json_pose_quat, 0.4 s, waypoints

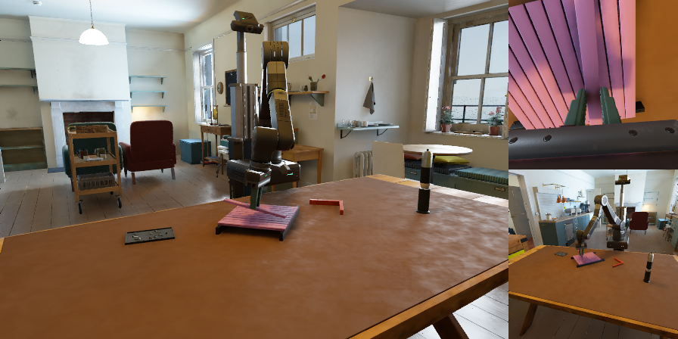R 496 -335 81, -11 -10 -99, 59 -81 1, 19. Base. Camera 1463 -921 415, -84 51 -19, 52 85 -1
{"arm": {"position": [0.496, -0.335, 0.081], "rotation": [0.029, 0.949, 0.307, -0.068], "gripper": 0.019}, "base": [0.000, 0.000, 0.000]}

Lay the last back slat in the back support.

{"arm": {"position": [0.519, -0.437, 0.079], "rotation": [0.033, 0.929, 0.359, -0.081], "gripper": 0.000}}
